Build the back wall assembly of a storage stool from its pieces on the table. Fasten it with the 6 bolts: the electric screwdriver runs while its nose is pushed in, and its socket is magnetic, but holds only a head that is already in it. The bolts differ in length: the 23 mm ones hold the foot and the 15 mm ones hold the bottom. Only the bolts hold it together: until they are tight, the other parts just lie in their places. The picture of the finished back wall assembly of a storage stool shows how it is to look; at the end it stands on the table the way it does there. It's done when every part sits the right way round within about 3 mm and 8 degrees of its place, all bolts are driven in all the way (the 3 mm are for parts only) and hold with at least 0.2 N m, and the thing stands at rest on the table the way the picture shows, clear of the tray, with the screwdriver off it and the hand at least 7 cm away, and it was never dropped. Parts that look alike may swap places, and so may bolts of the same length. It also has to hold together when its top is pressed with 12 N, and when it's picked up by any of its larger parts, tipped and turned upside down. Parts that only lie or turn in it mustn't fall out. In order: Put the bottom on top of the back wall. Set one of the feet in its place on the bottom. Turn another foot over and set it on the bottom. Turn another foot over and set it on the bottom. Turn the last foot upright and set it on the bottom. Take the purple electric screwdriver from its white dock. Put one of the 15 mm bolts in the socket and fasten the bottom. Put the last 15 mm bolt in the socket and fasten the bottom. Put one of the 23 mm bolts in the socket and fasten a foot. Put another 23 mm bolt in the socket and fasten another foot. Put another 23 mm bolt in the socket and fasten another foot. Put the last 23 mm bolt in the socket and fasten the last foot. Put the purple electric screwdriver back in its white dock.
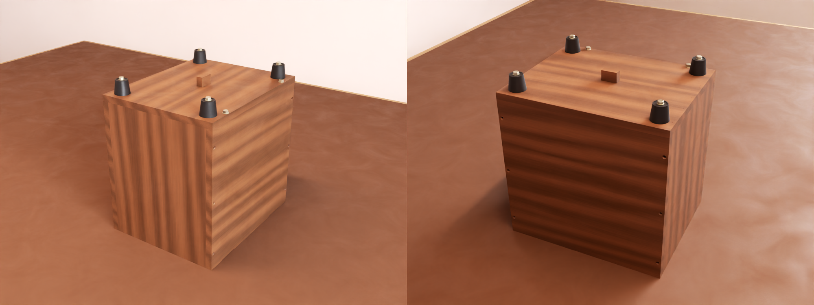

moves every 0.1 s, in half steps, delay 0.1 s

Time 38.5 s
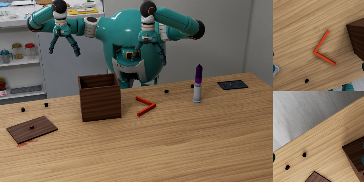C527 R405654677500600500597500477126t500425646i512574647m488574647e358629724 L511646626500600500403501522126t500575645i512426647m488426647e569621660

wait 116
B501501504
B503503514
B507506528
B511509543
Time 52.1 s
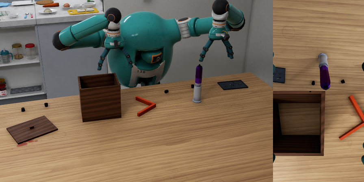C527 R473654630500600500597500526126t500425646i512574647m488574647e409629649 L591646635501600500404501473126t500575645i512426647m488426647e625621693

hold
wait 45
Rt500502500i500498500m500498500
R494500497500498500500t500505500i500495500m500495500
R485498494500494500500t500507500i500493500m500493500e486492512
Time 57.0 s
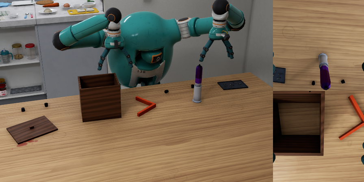C527 R473654630500600500596500526126t500426646i512572647m488572647e409629649 L591646635501600500404501473126t500575645i512426647m488426647e625621693

R467500487500486500500t500511500i500489500m500489500e472482526
R448500483500480500500t500504501i500497501m500497501e458476539
R429500476500476500500t500512503i500491502m500491502e450474552
R416502468500472500500t500519502i500486502m500486502
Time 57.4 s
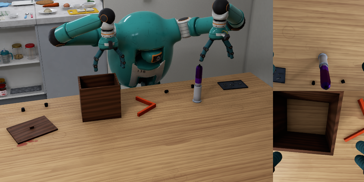C527 R464653626500600500593500538111t500435646i512564647m488564647e404626654 L591646635501600500404500473126t500575645i512426647m488426647e626620693

R406504465500470500500t500524502i500482502m500482502
R402504462498468500500t500523499i500482501m500482501
R400510462500468500500t500516498i500487499m500487499
R400514464500468502500t500513497i500488498m500488498
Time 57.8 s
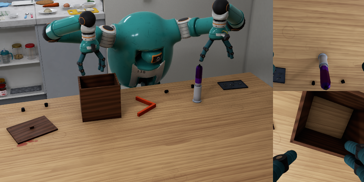C527 R443655619501600500582499558067t500461648i512545650m488545650e394624665 L591646635501600500404500473126t500575645i512426647m488426647e625621693

R402518464498468502500t500511496i500488497m500488497
R402520462498470502500t500521492i500478494m500478494
R404524462500470500500t500524491i500475493m500475493
R406528463500468500500t500522492i500477494m500477494
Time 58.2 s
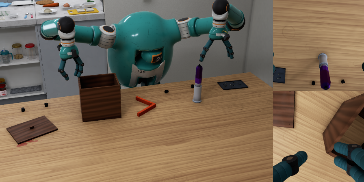C527 R419659610501600501564499577021t500484641i512522644m488522644e388624673 L591646635501600500404500473126t500575645i512426647m488426647e625621693

R406536463498468502500t500513496i500485497m500485497
R408542467498468502500t500510498i500488498m500488498
R412550468500468502500t500484508i500510505m500510505
R418556468500468502500i500512506m500512506
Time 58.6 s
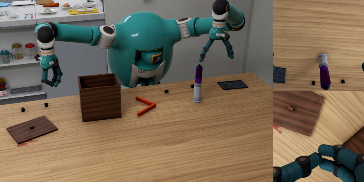C527 R401667603501600500547499588000t500497637i512507641m488507641e388625674 L591646635501600500404500473126t500575645i512426647m488426647e625621693

R425566471498468502500
R433572475498470500500e504512488
R444580478500470500500t500498501
R456586482498468502500i500501500m500501500
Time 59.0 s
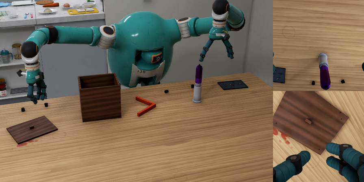C527 R385682597501600501525499597023t500479645i512519647m488519647e388628672 L591646635501600500404500473126t500575645i512426647m488426647e625621693

R467588487498468502500
R477580493500472500500
R486568496500476502500
R492554497498482502500
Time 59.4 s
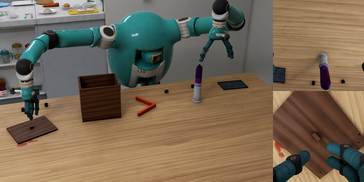C527 R378700595501600501503499600024t500479645i512520647m488520647e389634668 L591646635501600500404501473126t500575645i512426647m488426647e626621693

R498534498498488500500
R498518500500494500500
R500508500
hold
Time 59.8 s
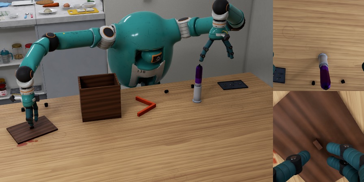C527 R377707595500600500495500600024t500479645i512520647m488520647e390637667 L591646635501600500404501473126t500575645i512426647m488426647e626621693

hold
hold
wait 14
R498504500
R498510500
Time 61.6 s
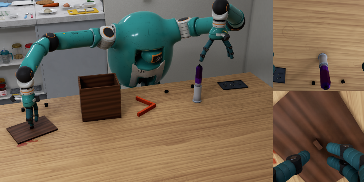C527 R378707595500600500495500600024t500479645i512520647m488520647e389637667 L591646635501600500404501473126t500575645i512426647m488426647e626621693

R498516500
R498522502
R498522502t500505500i500495500m500495500
R498516500
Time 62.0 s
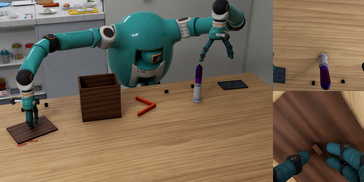C527 R377711595500600500495500600024t500479645i512520647m488520647e390638667 L591646635501600500404501473126t500575645i512426647m488426647e626621693

R500508500t500505500i500495500m500495500
Rt500505500i500495500m500495500
R500500500t500505500i500495500m500495500
Rt500505500i500495500m500495500
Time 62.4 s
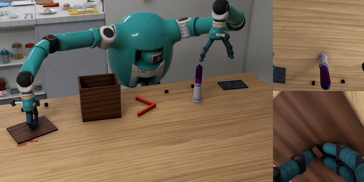C527 R377712595500600500495500600011t500485645i512514647m488514647e390639667 L591646635501600500404501473126t500575645i512426647m488426647e626621693

Rt500505500i500494500m500494500
Rt500505500i500494500m500495500
Rt500499500i500494500m500494500
Rt500503499i500497499m500498499
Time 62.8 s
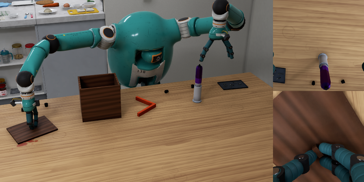C527 R377712595500600500495500600002t500489646i512509647m488508647e390639666 L591646635501600500404501473126t500575645i512426647m488426647e626621693

Rt500509495i500494496m500495497
Rt500516492i500490494m500492495
Rt500516492i500488494m500490495
hold
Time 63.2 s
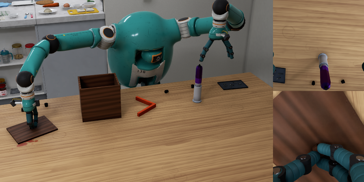C527 R377712595500600500495500600000t500495643i512506646m488503644e390639666 L591646635501600500404501473126t500575645i512426647m488426647e626621693

Rt500510495i500488495
Ri500488495m500497499
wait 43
R498500500
R498498500
R500486500
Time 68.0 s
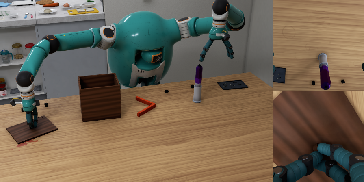C527 R377712595500600500495500600000t500497642i512507646m488498642e390639666 L591646635501600500404501473126t500575645i512426647m488426647e626621693

R500470500t500509496
R504450501498504500500
R510430501500508500500
R515416506500510500500
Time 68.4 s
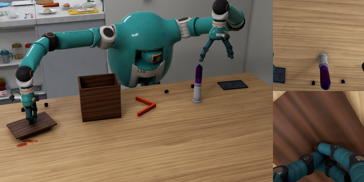C527 R378702595500600500498500600000t500498642i512507647m488497642e389635668 L591646635501600500404501473126t500575645i512426647m488426647e625621693

R525408511500510500500
R534408517500510500500
R545412522500510500500
R555416528500510500500
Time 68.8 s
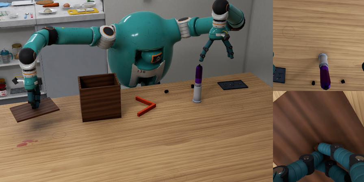C527 R384684598500600499505501600000t500498642i512507647m488497642e388630672 L591646635501600500404501473126t500575645i512426647m488426647e625621693

R560420533502512500500
R568430536502512498500
R578438537500510498500
R583446540500510500500
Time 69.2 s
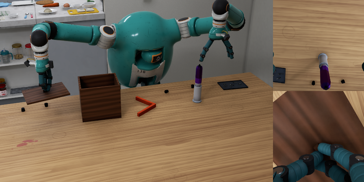C527 R398668605500600500513500599000t500498642i512507647m488497642e386624677 L591646635501600500404501473126t500575645i512426647m488426647e625621693

R587454542502510498500
R589460545502510498500
R590466547500512498500
R590474547500512498500
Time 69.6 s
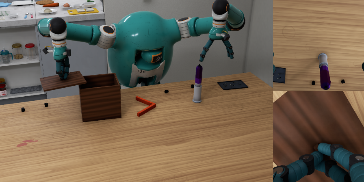C527 R417658614500600500521500598000t500498642i512507647m488497642e386622679 L591646635501600500404501473126t500575645i512426647m488426647e625621693

R590482547502510498500
R590490547502510498500
R588496547502510498500e513500476
R581506542500510498500
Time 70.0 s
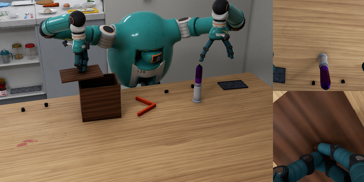C527 R436655625500600500529500596000t500498642i512507647m488497642e388623676 L591646635501600500404501473126t500575645i512426647m488426647e625621693

R572516534500510500500
R555524526502510500500
R538526517502508498500
R521526511
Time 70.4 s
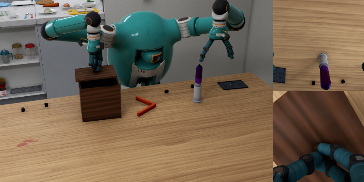C527 R450659631499600500536500593000t500498642i512507647m488497642e391623670 L591646635501600500404501473126t500575645i512426647m488426647e626620693

R507522505500502498500
R502514500
R500508500
R500504500
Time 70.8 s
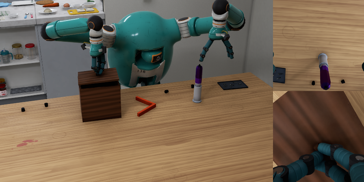C527 R452663632500600500538500593000t500498642i512507647m488497642e391624670 L591646635501600500404501473126t500575645i512426647m488426647e626620693

hold
hold
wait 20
R502502500502498502500
R504506501503496506500
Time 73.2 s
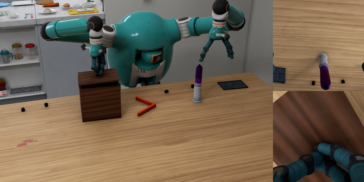C527 R452663632500600500538500593000t500498642i512507647m488497642e391624670 L591646635501600500404501473126t500575645i512426647m488426647e626620693

R504510499503494506500
R502514498503494506500
R500514498
R500508500502498502500
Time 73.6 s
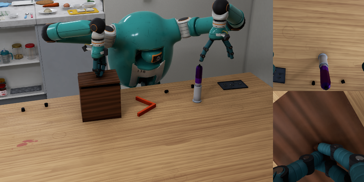C527 R453665632496600502534499594000t500498642i512507647m488497642e392626667 L591646635501600500404501473126t500575645i512426647m488426647e626620693

R500502500
hold
hold
hold
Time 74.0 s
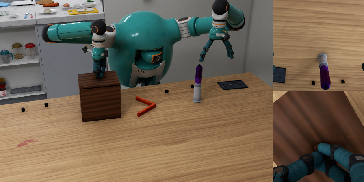C527 R453667632495600503533499594000t500498642i512507647m488497642e393626666 L591646635501600500404501473126t500575645i512426647m488426647e626620693

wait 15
R500502500
hold
R500504500
R500504498
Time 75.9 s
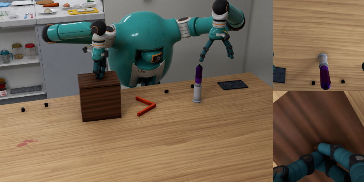C527 R453667632495600503533499594000t500498642i512507647m488497642e393626666 L591646635501600500404501473126t500575645i512426647m488426647e626620693

hold
R500502500
hold
R500502502
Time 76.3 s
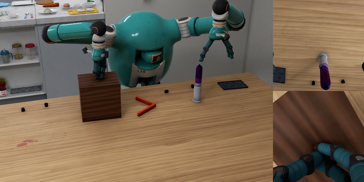C527 R453668632495600503533499594000t500498642i512507647m488497642e393626666 L591646635501600500404501473126t500575645i512426647m488426647e626620693

hold
R500500500
hold
Ri500490496m500499500
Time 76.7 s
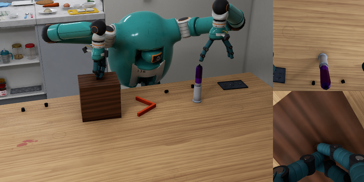C527 R453667632495600503533499594000t500502640i512504645m488496642e393626666 L591646635501600500404501473126t500575645i512426647m488426647e626620693

Ri500491496
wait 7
R503508496498500500500
hold
hold
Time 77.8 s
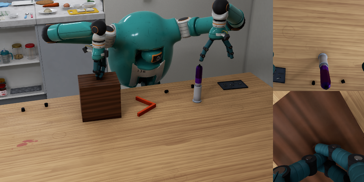C527 R453667633494600503534499594000t500503640i512503645m488496642e393626666 L591646635501600500404501473126t500575645i512426647m488426647e626620693

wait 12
Rt500499501i500495498m500503501
Rt500487504i500506501m500514504
Rt500478506i500515502m500522505
Rt500476506i500517502m500522505
R501508496t500473507i500516502m500516503
